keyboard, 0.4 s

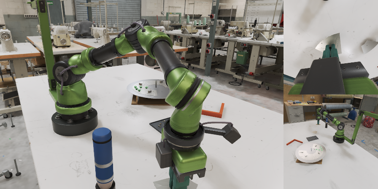R 78 328 335, 2 99 14, -25 -13 96, 7. Camera 401, 0 35 94, 100 -1 0

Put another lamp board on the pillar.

> d15 r15 w91 i8 q9 x7
